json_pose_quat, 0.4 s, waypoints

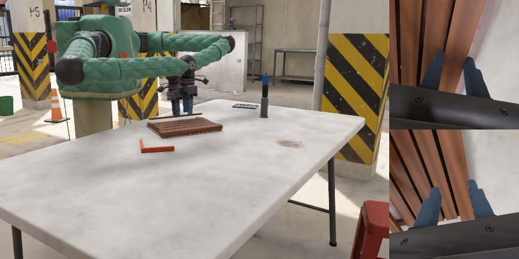R 667 -273 113, 0 0 -100, 78 -63 0, 40. L 534 -138 54, 13 -12 -98, -77 61 -18, 30. Base. Camera 1387 -1719 470, -41 87 -27, 90 43 0
{"right": {"position": [0.667, -0.273, 0.113], "rotation": [0.000, -0.903, -0.430, -0.001], "gripper": 0.040}, "left": {"position": [0.534, -0.138, 0.054], "rotation": [0.035, -0.431, 0.898, -0.083], "gripper": 0.030}, "base": [0.000, 0.000, 0.000]}

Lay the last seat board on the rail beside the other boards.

{"left": {"position": [0.530, -0.142, 0.039], "rotation": [0.035, -0.431, 0.898, -0.084], "gripper": 0.022}}
